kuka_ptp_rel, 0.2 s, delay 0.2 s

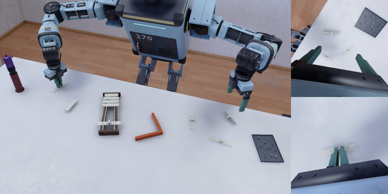R joints 101 78 -87 109 -99 77 -38, 432 -438 17, 0 -1 -100, -94 34 0, 7. L joints 83 79 -37 107 88 -107 -36, 430 480 182, 0 -1 -100, 87 50 -1, 110. Torso joints 361. Base. Camera 1373 397 965, -70 -25 -67, -33 94 0

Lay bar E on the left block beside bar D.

R: PTP_REL {A1 1.99, A2 0.24, A3 0.87, A4 0.75, A5 1.52, A6 2.81, A7 0.16}
R: GRIP(0.0)
L: PTP_REL {A1 -0.71, A2 0.03, A3 -0.39, A4 -0.03, A5 -0.27, A6 0.72, A7 -0.09}
SET_torso({t1 4.6})
